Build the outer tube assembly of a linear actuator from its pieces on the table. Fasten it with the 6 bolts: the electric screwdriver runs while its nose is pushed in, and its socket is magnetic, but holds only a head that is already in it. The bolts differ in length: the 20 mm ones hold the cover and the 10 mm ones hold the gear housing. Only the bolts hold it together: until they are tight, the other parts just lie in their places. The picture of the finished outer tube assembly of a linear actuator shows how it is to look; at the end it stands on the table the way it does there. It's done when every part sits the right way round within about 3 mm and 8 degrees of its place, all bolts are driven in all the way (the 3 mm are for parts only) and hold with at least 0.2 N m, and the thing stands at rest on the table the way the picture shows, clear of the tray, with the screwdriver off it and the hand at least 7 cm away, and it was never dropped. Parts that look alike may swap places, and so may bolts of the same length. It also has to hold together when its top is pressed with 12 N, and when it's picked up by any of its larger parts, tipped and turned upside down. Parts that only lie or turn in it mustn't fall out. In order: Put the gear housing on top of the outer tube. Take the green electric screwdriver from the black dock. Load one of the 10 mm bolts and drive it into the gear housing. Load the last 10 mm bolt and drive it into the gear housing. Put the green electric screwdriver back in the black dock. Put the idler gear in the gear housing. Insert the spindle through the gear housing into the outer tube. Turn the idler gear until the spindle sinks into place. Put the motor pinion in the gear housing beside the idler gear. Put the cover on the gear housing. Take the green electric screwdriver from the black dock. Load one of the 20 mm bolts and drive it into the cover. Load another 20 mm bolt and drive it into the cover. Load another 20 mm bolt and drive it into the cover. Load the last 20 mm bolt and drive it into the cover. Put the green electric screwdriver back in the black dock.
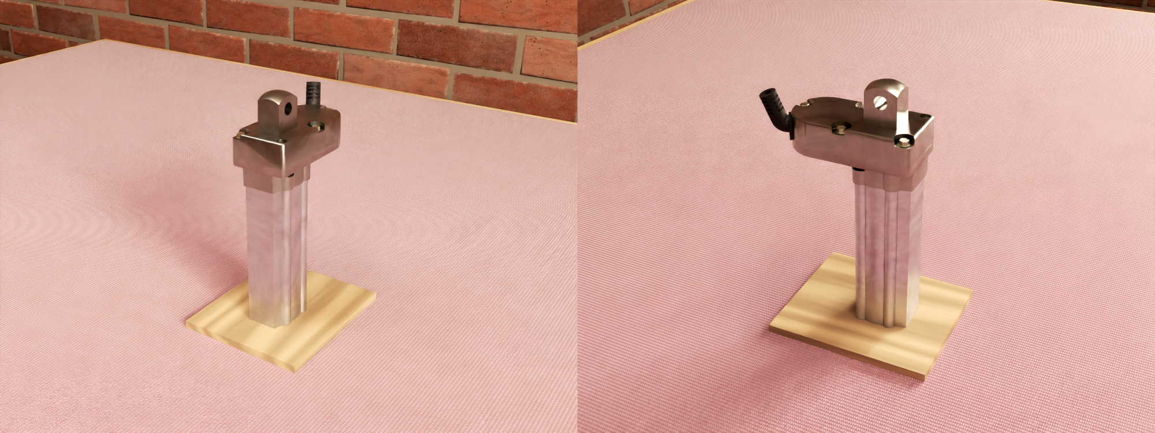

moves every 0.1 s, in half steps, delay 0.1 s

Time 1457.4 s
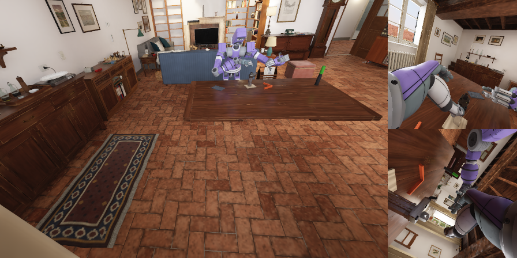C536 R662646753515507401599498515026t515519625i515575625m506544574r490540566e564673801 L705640737419553524547536581080t515501624i521406626m504406625r487405621e744656809

L510500502467506483500
L509500500465504484500
L507500501467504483500
L508502503467506483500
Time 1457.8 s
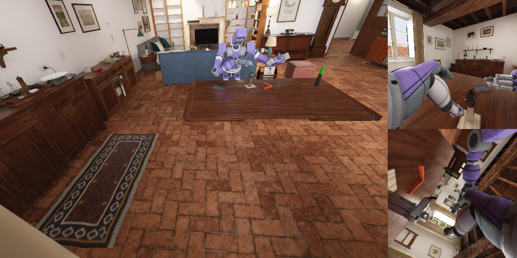C536 R662646753515508401599498515026t515519625i515575625m506544574r490540566e564673801 L707641737427567512555548568080t515501624i521406626m504406625r487405621e745655809

L508502503468506485500
L508502503468504485500
L508500503467504483500
L508500503467506483500e508498512
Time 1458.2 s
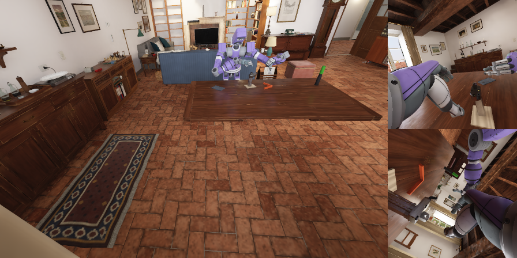C536 R662646753515508401599498515026t515519625i515575625m506544574r490540566e564673801 L709642737437577497564555554080t515501624i521406626m504406625r487405621e745655810

L506502504468506485500
L508502503467506483500
L508502503467504483500
L508502503467504483500
